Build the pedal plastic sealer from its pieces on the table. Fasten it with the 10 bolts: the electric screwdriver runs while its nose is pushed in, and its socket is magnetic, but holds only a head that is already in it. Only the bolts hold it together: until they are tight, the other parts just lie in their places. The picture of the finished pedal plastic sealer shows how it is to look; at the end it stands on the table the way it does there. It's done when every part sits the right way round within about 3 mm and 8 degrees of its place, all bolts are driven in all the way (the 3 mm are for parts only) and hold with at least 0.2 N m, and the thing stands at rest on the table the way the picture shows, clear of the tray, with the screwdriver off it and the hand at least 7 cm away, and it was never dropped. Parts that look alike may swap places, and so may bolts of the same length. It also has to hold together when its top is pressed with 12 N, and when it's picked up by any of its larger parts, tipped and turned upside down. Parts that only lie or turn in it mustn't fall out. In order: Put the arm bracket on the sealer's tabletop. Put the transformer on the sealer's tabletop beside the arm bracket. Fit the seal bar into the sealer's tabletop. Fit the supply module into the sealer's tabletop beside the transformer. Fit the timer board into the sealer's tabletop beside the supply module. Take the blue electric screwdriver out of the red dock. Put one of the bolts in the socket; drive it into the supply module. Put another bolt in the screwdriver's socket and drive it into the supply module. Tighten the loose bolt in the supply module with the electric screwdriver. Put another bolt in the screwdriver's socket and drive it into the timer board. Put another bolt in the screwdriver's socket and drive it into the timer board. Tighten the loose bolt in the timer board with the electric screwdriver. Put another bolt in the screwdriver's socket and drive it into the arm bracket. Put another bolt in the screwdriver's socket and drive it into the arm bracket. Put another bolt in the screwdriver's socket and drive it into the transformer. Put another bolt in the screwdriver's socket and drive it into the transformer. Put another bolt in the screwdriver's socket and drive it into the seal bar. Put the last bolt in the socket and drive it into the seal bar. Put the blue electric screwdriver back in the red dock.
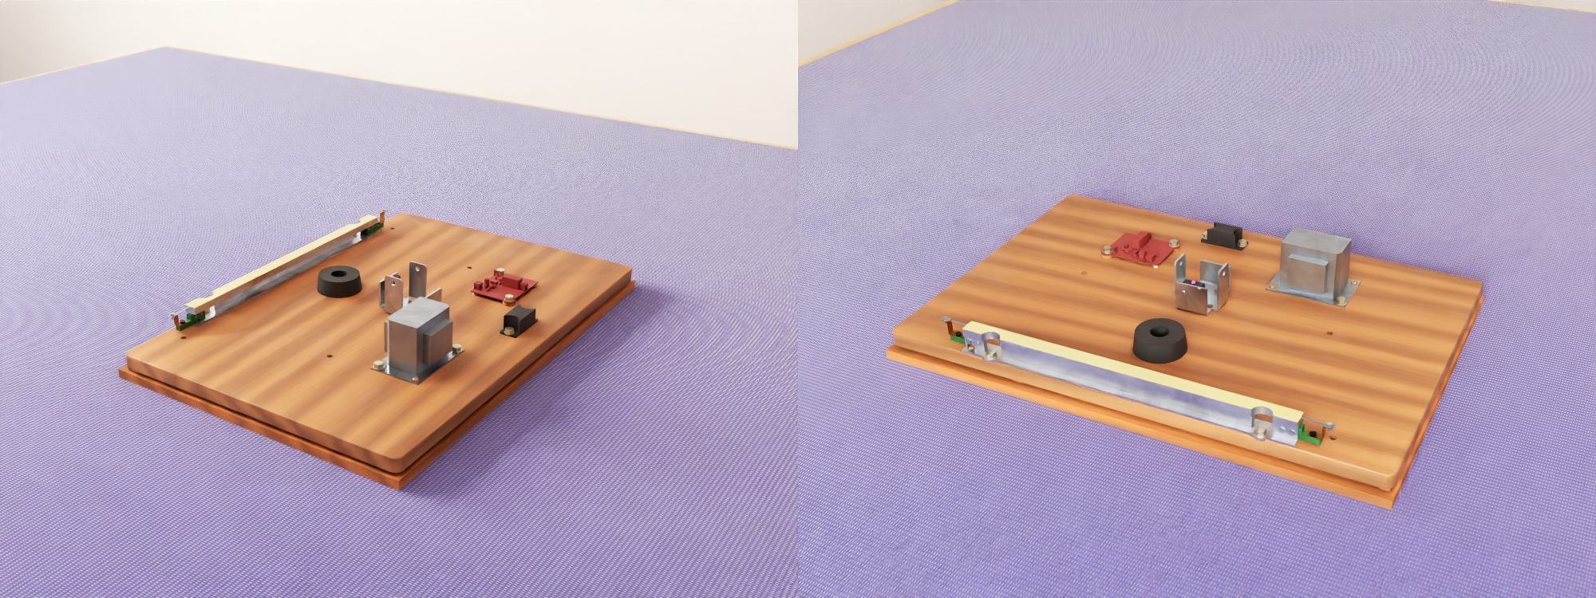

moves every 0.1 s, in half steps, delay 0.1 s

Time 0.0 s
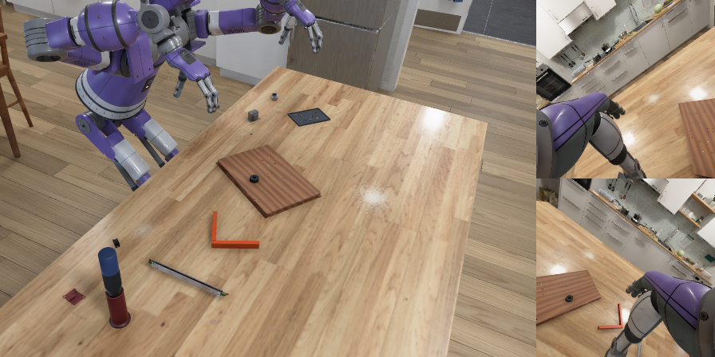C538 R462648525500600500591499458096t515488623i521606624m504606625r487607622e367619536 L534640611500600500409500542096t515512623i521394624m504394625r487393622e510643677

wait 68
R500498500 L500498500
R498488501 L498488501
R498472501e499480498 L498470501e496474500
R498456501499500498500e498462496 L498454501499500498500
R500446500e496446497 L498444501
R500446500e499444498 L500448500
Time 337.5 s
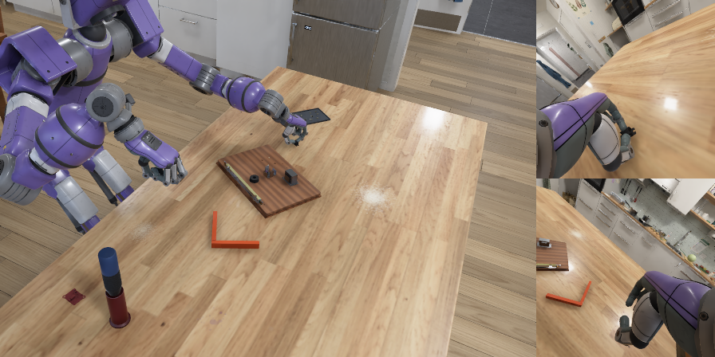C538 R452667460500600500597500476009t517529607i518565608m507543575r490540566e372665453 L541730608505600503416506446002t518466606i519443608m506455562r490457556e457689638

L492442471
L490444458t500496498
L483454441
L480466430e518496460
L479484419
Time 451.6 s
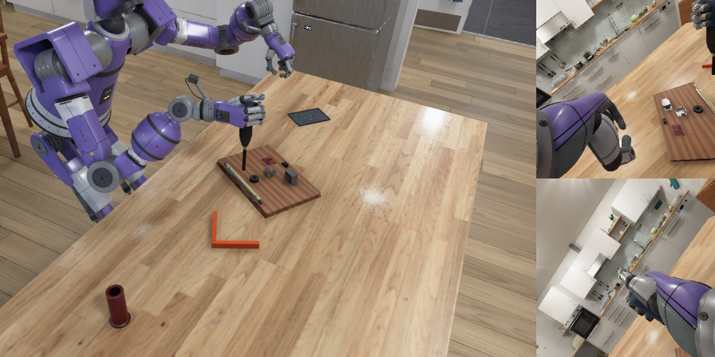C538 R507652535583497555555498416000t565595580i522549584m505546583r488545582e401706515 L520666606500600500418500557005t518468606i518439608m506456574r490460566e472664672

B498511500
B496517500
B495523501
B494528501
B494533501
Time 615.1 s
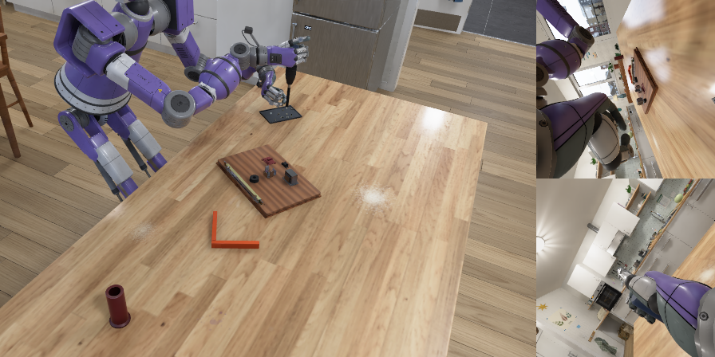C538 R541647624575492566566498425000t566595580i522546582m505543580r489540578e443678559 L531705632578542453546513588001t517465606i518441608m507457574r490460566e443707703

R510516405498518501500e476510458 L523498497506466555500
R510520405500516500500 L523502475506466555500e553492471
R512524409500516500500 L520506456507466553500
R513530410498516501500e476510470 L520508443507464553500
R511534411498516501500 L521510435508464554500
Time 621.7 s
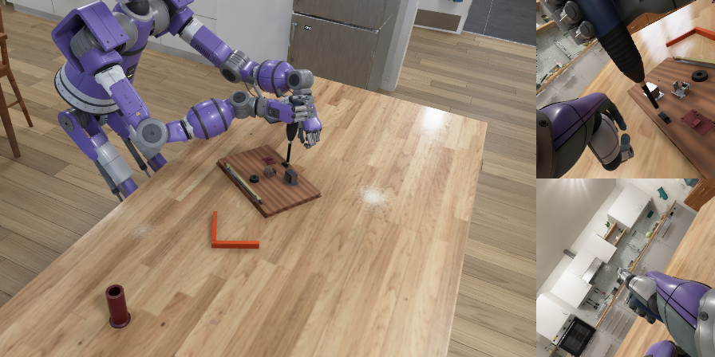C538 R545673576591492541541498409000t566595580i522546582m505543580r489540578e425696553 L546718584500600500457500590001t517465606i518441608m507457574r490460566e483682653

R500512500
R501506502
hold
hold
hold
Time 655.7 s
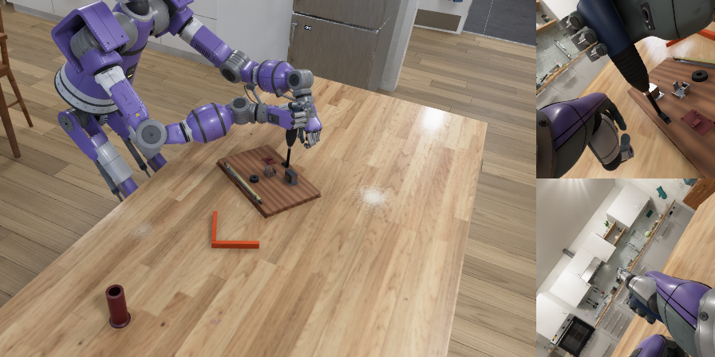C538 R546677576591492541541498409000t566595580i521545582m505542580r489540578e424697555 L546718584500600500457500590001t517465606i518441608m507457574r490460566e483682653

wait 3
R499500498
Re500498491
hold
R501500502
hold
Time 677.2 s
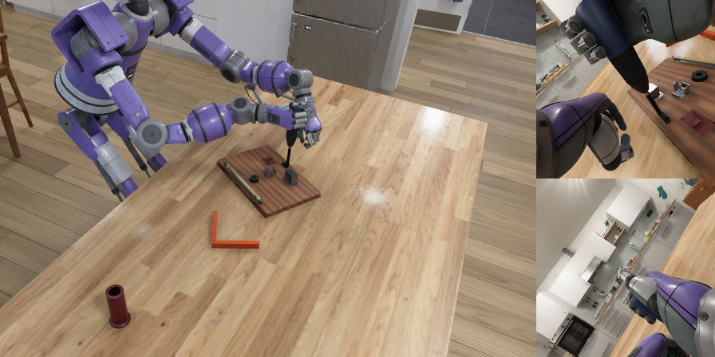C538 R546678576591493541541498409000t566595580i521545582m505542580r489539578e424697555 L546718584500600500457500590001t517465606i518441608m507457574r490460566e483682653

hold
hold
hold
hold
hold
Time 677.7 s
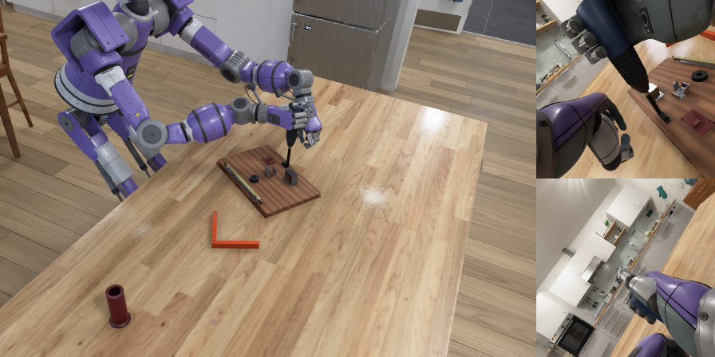C538 R546678576591493541541498409000t566595580i521545582m505542580r489539578e424697555 L546718584500600500457500590001t517465606i518441608m507457574r490460566e483682653

hold
hold
hold
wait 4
R502506499
hold
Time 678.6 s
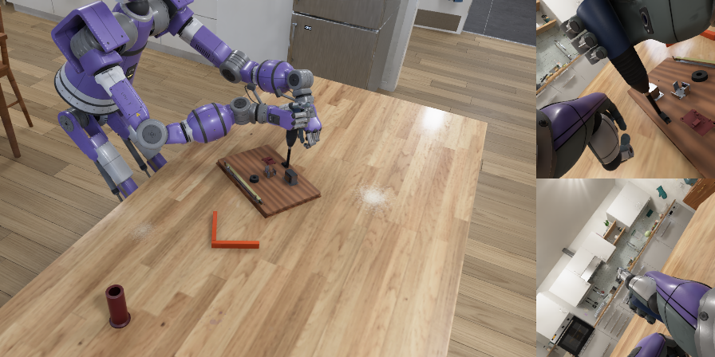C538 R546678576591493541541498409000t566595580i521545582m505542580r489539578e424697555 L546718584500600500457500590001t517465606i518441608m507457574r490460566e483682653

hold
hold
hold
hold
hold
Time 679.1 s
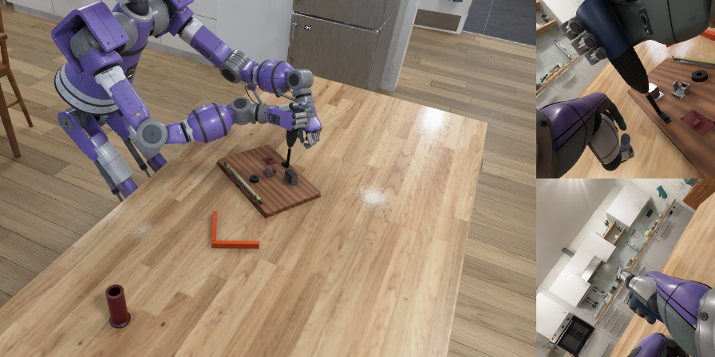C538 R546678576591493541541498409000t566595580i521545582m505542580r489539578e424697555 L546718584500600500457500590001t517465606i518441608m507457574r490460566e483682653

hold
hold
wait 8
R500506500
hold
hold
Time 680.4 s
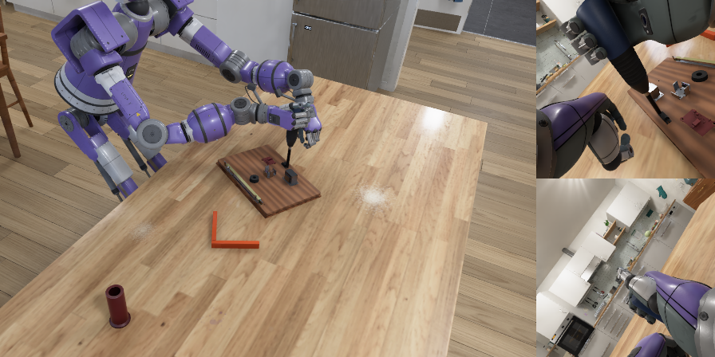C538 R546678576591493541541498409000t566595580i521545582m505542580r489539578e425697555 L546718584500600500457500590001t517465606i518441608m507457574r490460566e483682653

hold
hold
hold
hold
hold
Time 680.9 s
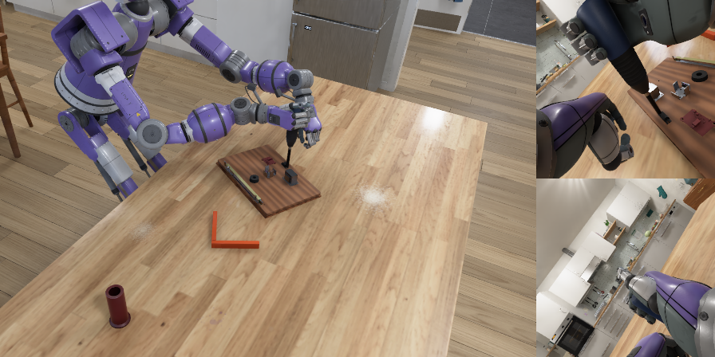C538 R546678576591493541541498409000t566595580i521545582m505542580r489539578e424697555 L546718584500600500457500590001t517465606i518441608m507457574r490460566e483682653

hold
hold
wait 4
R500504500
R500502500
R500496500
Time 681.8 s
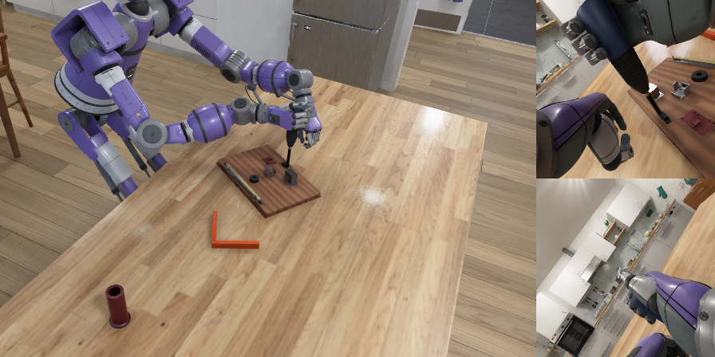C538 R546678576591493541541498409000t566595580i521545582m505542580r489539578e425697555 L546718584500600500457500590001t517465606i518441608m507457574r490460566e483682653

R500490500
R500484500e503492492
R498474501i501500495
R498468501500498500500
R500476500
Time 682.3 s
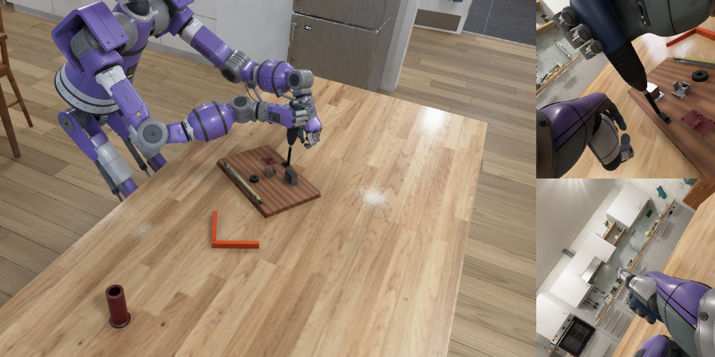C538 R546674576591492541541498409000t566595580i522545582m505542580r489539578e425696554 L547717584500600500457500590001t517465606i518441608m507457574r490460566e483682653

R500482500i500500495
hold
R500494500
hold
R500498500
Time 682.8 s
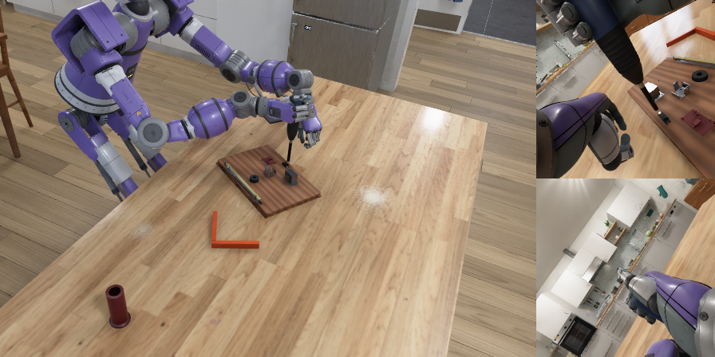C538 R546671576591492542542498409000t566595580i522545582m505542580r489539578e426695553 L546718584500600500457500590001t517465606i518441608m507457574r490460566e483682653

hold
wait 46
R501498502 L497498508500498500500
R501496502 L494496519
R500490500 L492494538500496500500
R498486501 L491490556500494500500
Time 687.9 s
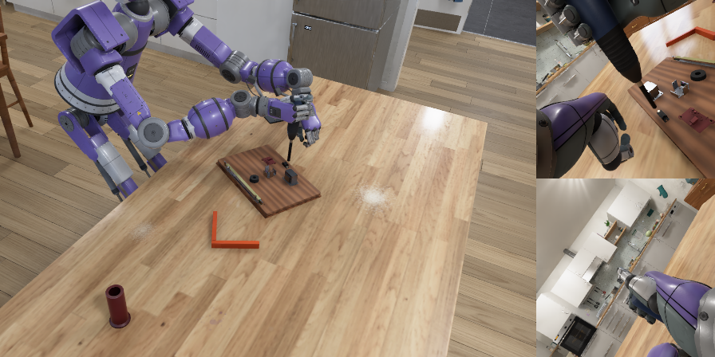C538 R546671576591492542542498409000t566595580i522545582m505542580r489539578e426695553 L546717588500600500456500590001t517465606i518441608m507457574r490460566e482684657

R500482500 L487486576500490500500
R500480500 L481486591501490502500
R495472503498498501500e505486484 L479486599501490502500
R488466506498494501500 L477488600501490502500
R481462512499486503500 L478492601500488500500
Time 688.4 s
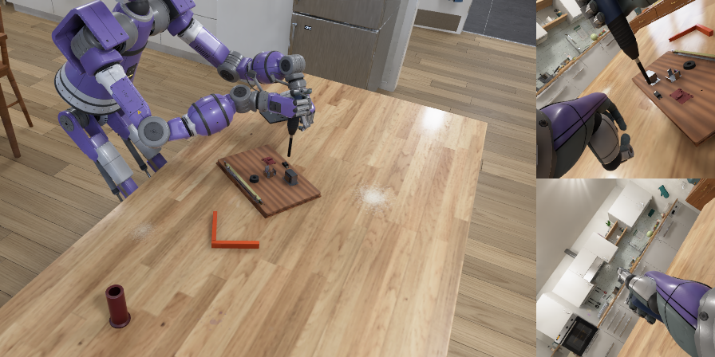C538 R545665577590492543543498410000t566595580i522545582m505542580r489539578e427692550 L541713610500600500448500586001t517465606i518441608m507457574r490460566e477692676

R476460515499480503500e490492471 L479496603500488500500
R476466515500482500500 L479506603498488501500
R480474513500486500500 L479516600498490501500
R488484508 L481526599497490499500
R495494503498496501500 L482530597496490497500
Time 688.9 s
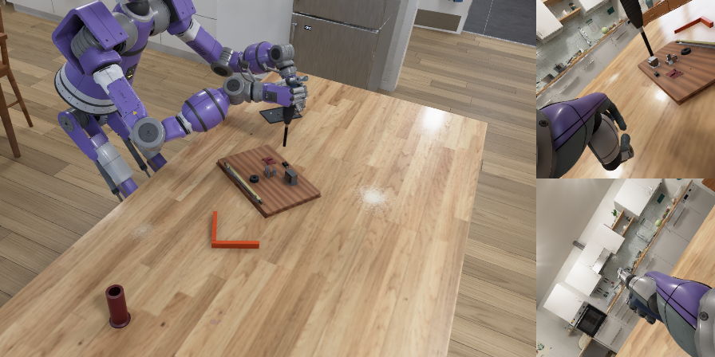C538 R540657580584492554554498416000t566595580i522545582m505542580r489539578e425691545 L536716637501600498440502580001t517465606i518441608m507457574r490460566e467696697

L481532595496488497500
R500498500 L479532594496488497500
L478530590497490499500e439506552
L483524576499492498500
L487520558499494498500
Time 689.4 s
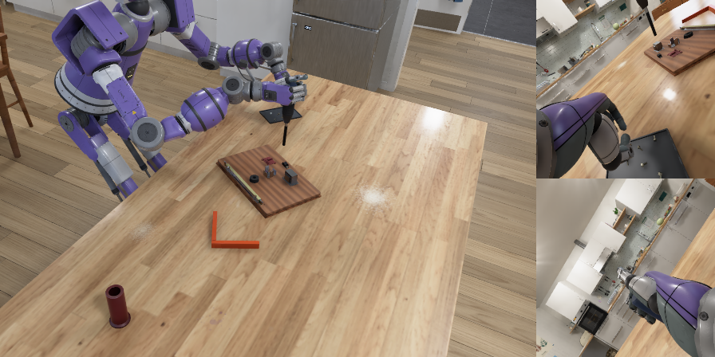C538 R539657580583492555555498417000t566595580i522545582m505542580r489539578e425690545 L531723660504600495433506574001t517465606i518441608m507457574r490460566e452698712

L490516541499496498500
L494508523500498500500
hold
hold
hold
hold
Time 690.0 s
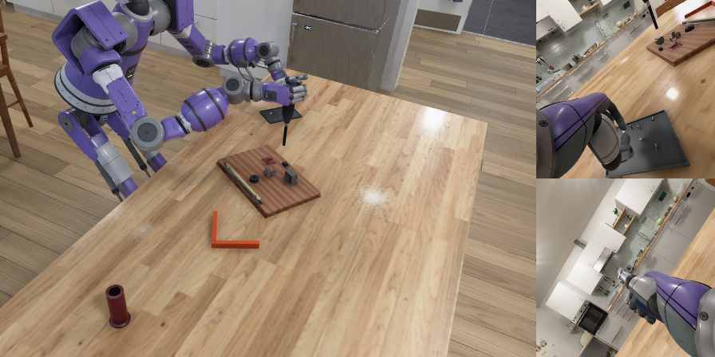C538 R540657580583492555555498416000t566595580i522545582m505542580r489539578e425690545 L530725665505600495431507572001t517465606i518441608m507457574r490460566e448698715

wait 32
L496508497
L492520493500502500500
L487534488500504500500
L485544488500506500500
L489540492
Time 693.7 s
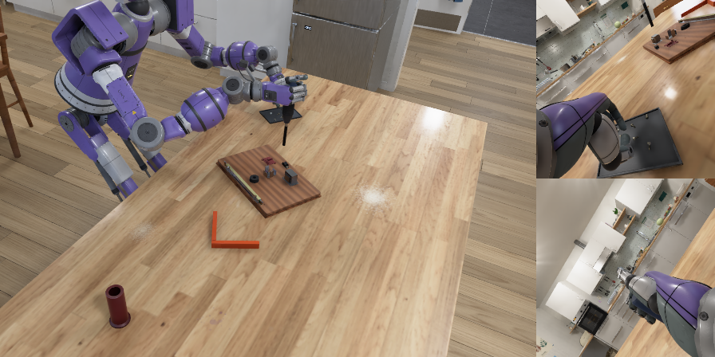C538 R540657580583492555555498416000t566595580i522545582m505542580r489539578e425690545 L528731663504600495433507574001t517465606i518441608m507457574r490460566e445700714

L494530496500502500500
L497518499
L500510500
L500506500
hold
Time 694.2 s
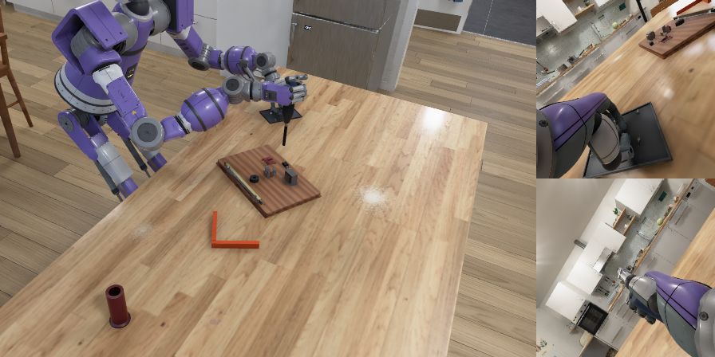C538 R539657580583492555555498416000t566595580i522545582m505542580r489539578e425690545 L527736663505600495434507575001t517465606i518441608m507457574r490460566e444701713

hold
hold
hold
hold
hold
Li500501500
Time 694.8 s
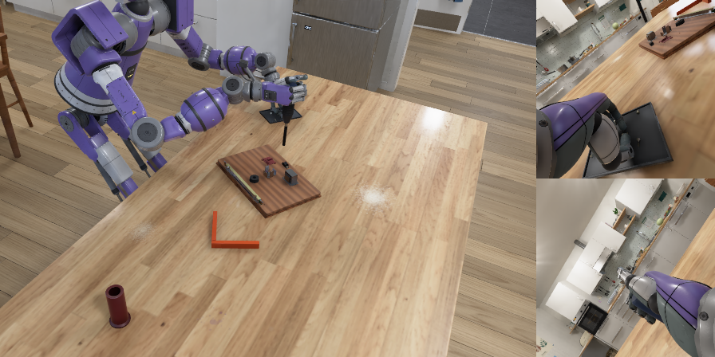C538 R539657580583492555555498416000t566595580i522545582m505542580r489539578e425690545 L527736663505600495434507575001t517465606i518441608m507457574r490460566e444701713

Lt500496500i500505500
hold
hold
Lt500501500i500502500
Lt500500499i500502499
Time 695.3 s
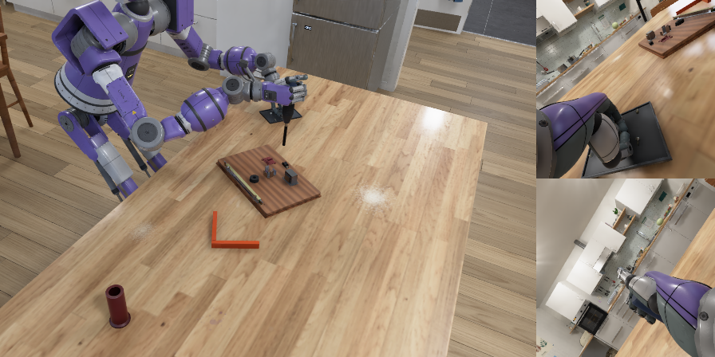C538 R540657580583492555555498416000t566595580i522545582m505542580r489539578e425690545 L527736663505600495434507575000t517461606i519446608m507457574r490460566e444701713

Lt501498498i501504498m500500497r500500497
L499502503t501497498i501504498
L501502502t501497499m500500497r500500497
L500504500i500503499m500500497r500500497
Lm500500497
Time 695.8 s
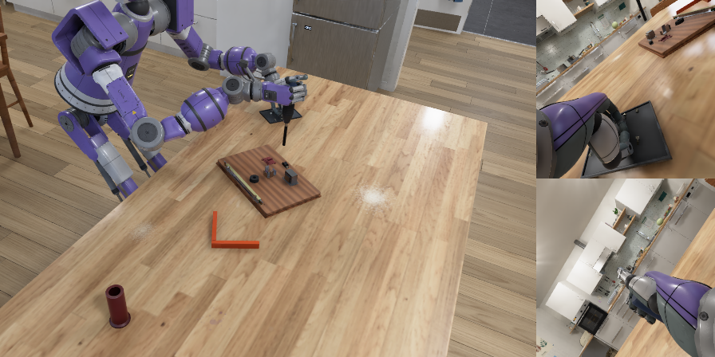C538 R540657580583492555555498416000t566595580i522545582m505542580r489539578e425690545 L527736663505600495434507575000t518461605i519448607m507457570r490460562e444701713

Lm500500497r500500497
Lm500500497r500499497
L498506501m500500497
Lm500500497r500499498
Lm500500497r500499498
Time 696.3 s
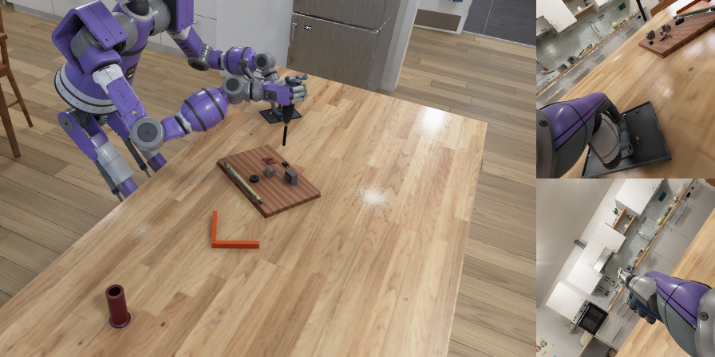C538 R539657580583492555555498416000t566595580i522545582m505542580r489539578e425690545 L527736663505600495434507575000t518461605i519448607m507457565r490458558e444701713

Lm500499498
Lr500499499
Lm500499499r500499499
hold
Le509468536
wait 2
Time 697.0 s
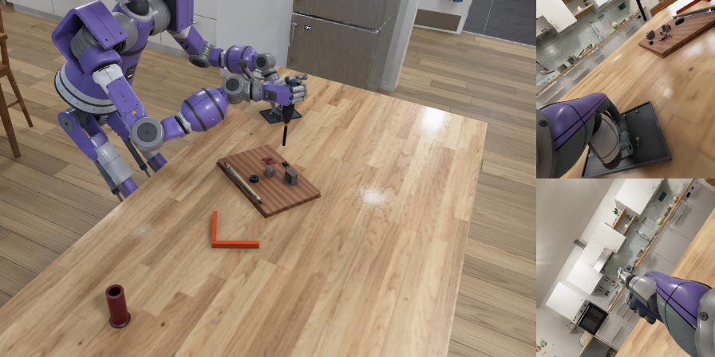C538 R539657580583492555555498416000t566595580i522545582m505542580r489539578e425690545 L527736663505600495434507575000t518461605i519448607m507455563r490457556e445697718

hold
hold
hold
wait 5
L500504500t500497499
R500496509 L500500500
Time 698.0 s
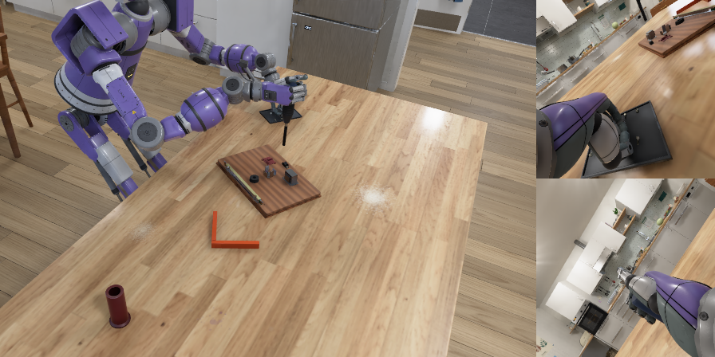C538 R539657580583492555555498416000t566595580i522545582m505542580r489539578e425690545 L527736663505600495434507575000t518461605i519448607m507455563r490457556e445697718

R500494518498498501500 L499494498500502500500
R501488533498496501500 L499482498501504497500
R502484544500494500500e519494511 L500470496500508496500
R501480558500494500500 L503458492501516493500
R499478568499492503500e526492525 L504452487503524489500
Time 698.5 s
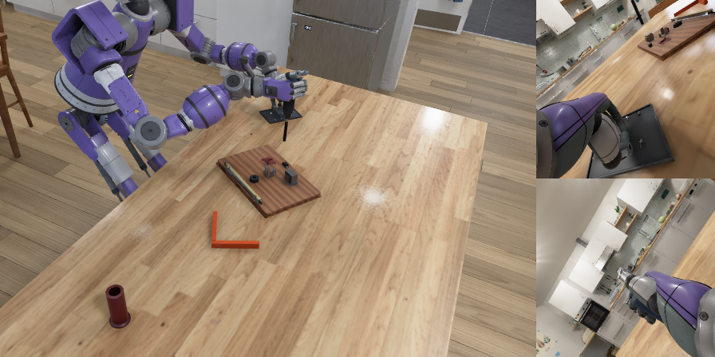C538 R540655588582491557557498418000t566595580i522545582m505542580r489539578e428690548 L527732662506600495437508577000t517461605i519448607m507455563r490457556e447695719

R501476576499492503500e528488528 L506444481505532484500
R502480575498492501500 L506446477504536482500
R503482577500492500500e529490535 L507442474504542478500
R503486577498490501500 L505442475505542475500t501496498i501504498
R503488577498490501500 L502440477505544475500
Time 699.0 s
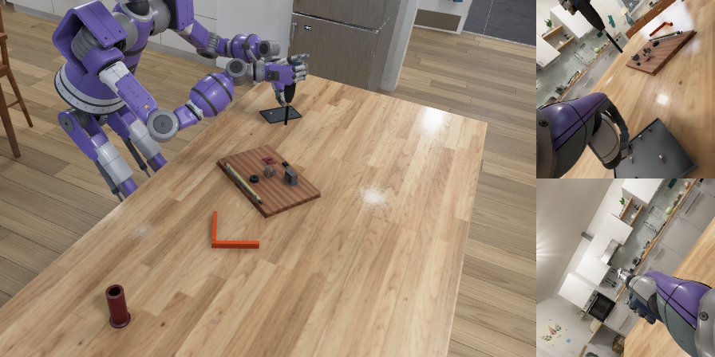C538 R540650607577491563563498422000t566595580i522545582m505542580r489539578e435688557 L530718657521598495466512593000t517461605i519448607m507455563r490457556e454689721

R503492577498490501500e524492542 L500438478505544475500
R503496577501492502500e521492541 L499440476504544473500t500496498
R502498575501492502500e524484533 L498440474506544472500
R501500567498492501500e523476519 L494442476506544472500
R501500554498494501500e522472509 L494442479503542471500
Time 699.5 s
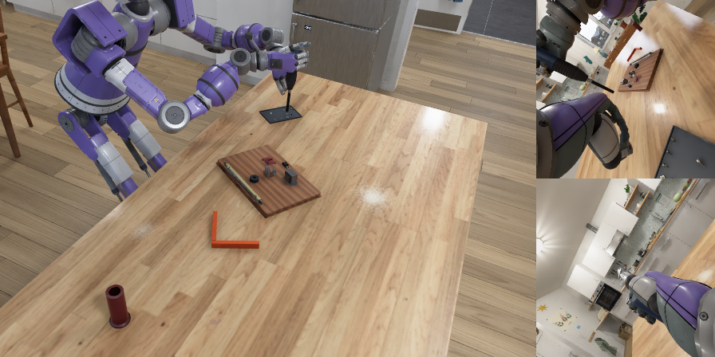C538 R541649627572491569569498428000t566595580i522545582m505542580r489539578e441685566 L530702650541590488507510599000t517461605i520448607m507455563r490457556e461683721

R500500540498496501500e518476504 L492444480503542471500
R501498529e513480503 L490444480504542469500
R500498513 L488448481505542470500
L485448483504542469500
L484448486502540470500
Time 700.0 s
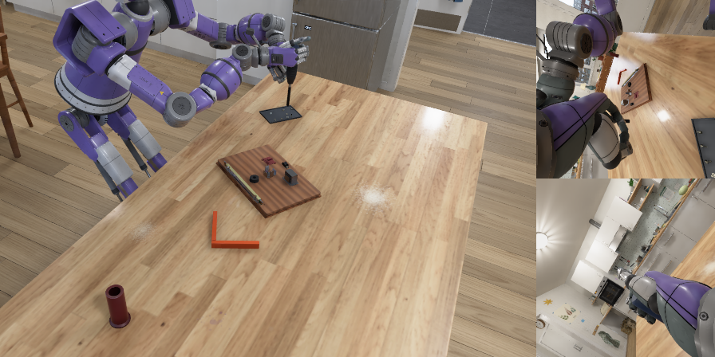C538 R541649635570491571571498430000t566595580i522545582m505542580r489539578e444682568 L528687644557578472545499589000t517461605i520448607m507455563r490457556e465679721

L485448488502538470500
L483450489503538471500
L481454489503538471500t501496498i500503498
L481454489502540470500
L478452489502540470500
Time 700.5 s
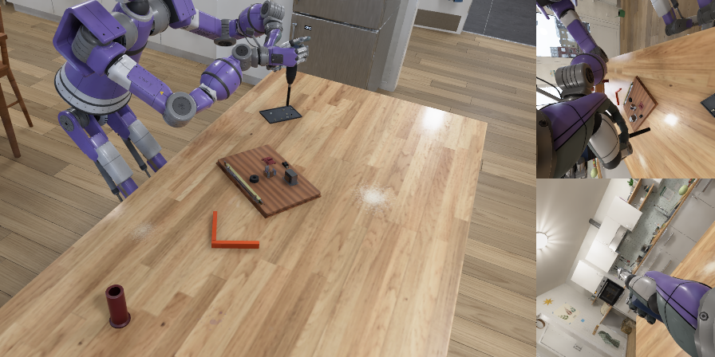C538 R541649635570492571571498430000t566595580i522545582m505542580r489539578e444682568 L524674641563562453570481568000t517461605i519448607m507455563r490457556e469675720

L477454489501538470500
L476456492501536470500
L474456493501536470500
L474456493501536470500
L477464494500532473500
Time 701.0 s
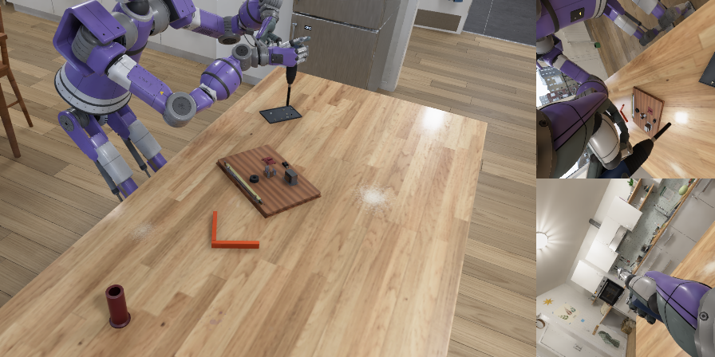C538 R541649635570492571571498430000t566595580i522545582m505542580r489539578e444682568 L517661637558546433581459542000t517461605i519448607m507455563r490457556e473672718

L480472497500528478500
L486480498501520484500
L491486500502512490500
L495492498500506496500
L497498499
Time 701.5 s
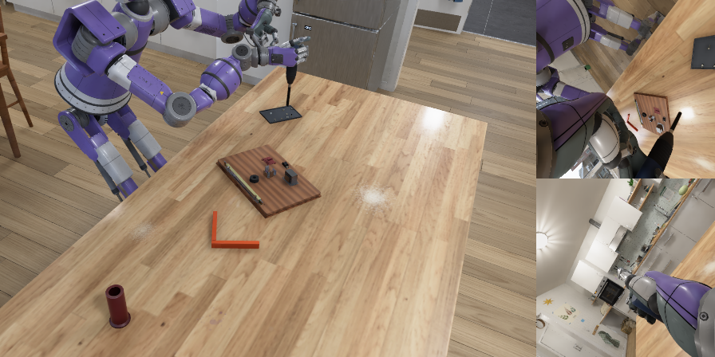C538 R541649635570492571571498430000t566595580i522545582m505542580r489539578e444682568 L513655636551538422580446526000t517461605i519448607m507455563r490457556e474671717

hold
hold
hold
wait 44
L501506502498500501500
L499514503496498502500
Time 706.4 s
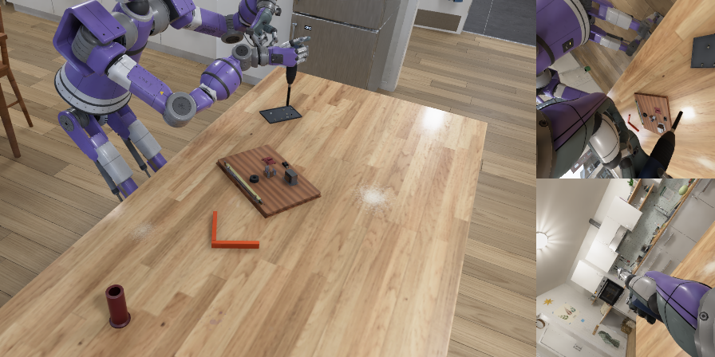C538 R541649635570492571571498430000t566595580i522545582m505542580r489539578e444682568 L513655636550537422580446526000t517461605i519448607m507455563r490457556e474671717

L499524503493496504500
L499532503489496505500
L499538503488496506500
L498538501488496506500
L497542499486494507500
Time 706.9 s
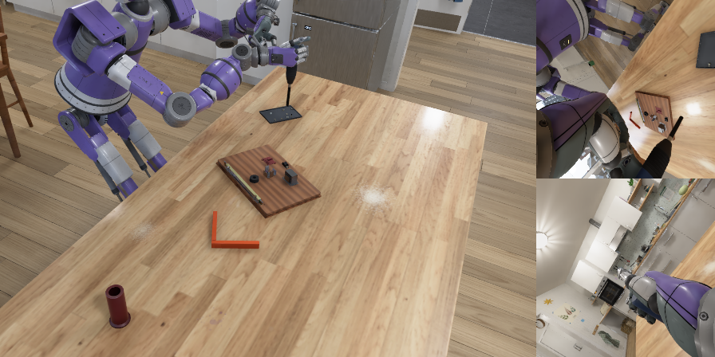C538 R541649635570492571571498430000t566595580i522545582m505542580r489539578e444682568 L513663637551533421582453534000t517461605i519448607m507455563r490457556e467679719

L497542499486494507500
L496544502486494507500
L498542501486494507500
L499542498486494507500
L500540496486494507500
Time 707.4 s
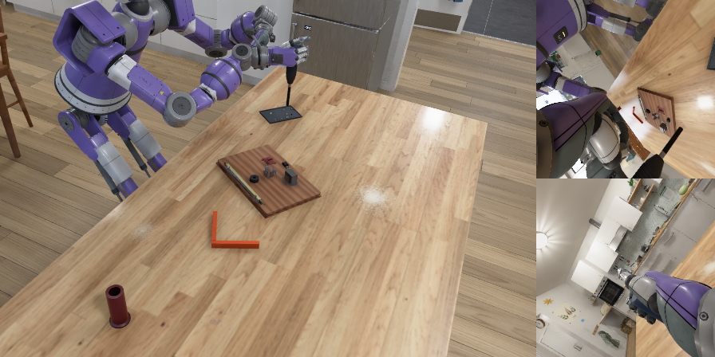C538 R541649635570492571571498430000t566595580i522545582m505542580r489539578e444682568 L513674637554526420582464544000t517461605i519448607m507455563r490457556e457690718

L500540491486494507500
L502540486486494507500
L502538479486494507500
L502538470484494508500
L505536461484494508500
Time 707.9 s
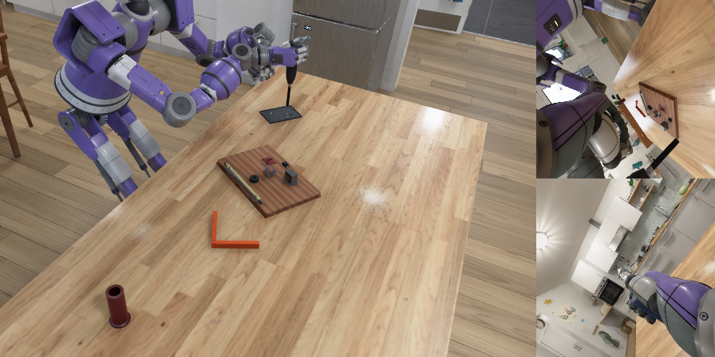C538 R541649635570492571571498430000t566595580i522545582m505542580r489539578e444682568 L513684632556519419582476552000t517461605i519448607m507455563r490457556e450699712

L507532456484494508500
L509528455486494507500
L508526453487494509500
L510524454486494507500
L510524454486494507500
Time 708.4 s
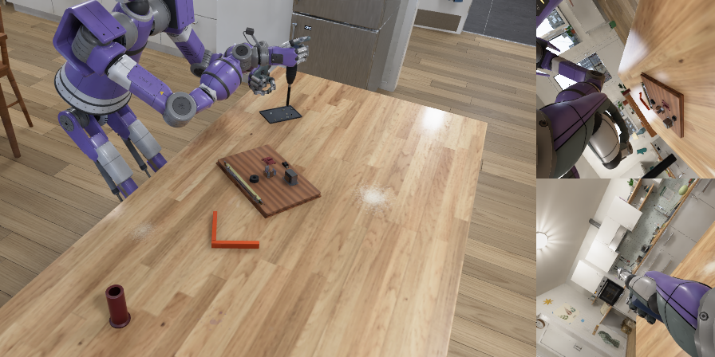C538 R541649635570492571571498430000t566595580i522545582m505542580r489539578e444682568 L516691621559512420580489558000t517461605i519448607m507455563r490457556e447706702

L509526457488494506500
L510524459489494505500
L511522461489496505500
L514518461491496505500
L516516465493496504500
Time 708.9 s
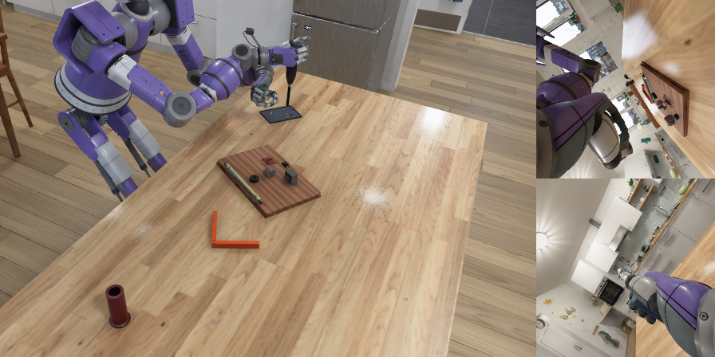C538 R541649635570492571571498429000t566595580i522545582m505542580r489539578e444682568 L519697610562507422578500562000t517461605i519448607m507455563r490457556e446710692

L518514466
L522512464498500501500
L526512464
L526510464
L527508466
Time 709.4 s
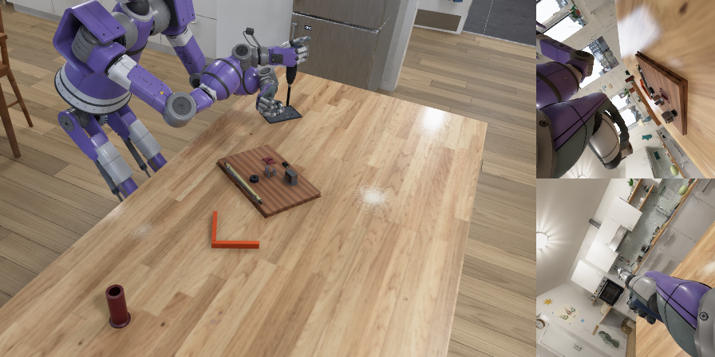C538 R541649635570492571571498429000t566595580i522545582m505542580r489539578e444682568 L525700601563506422578502563000t517461605i519448607m507455563r490457556e451710684

L522506473
L517506480
L508504489
L503502496
hold
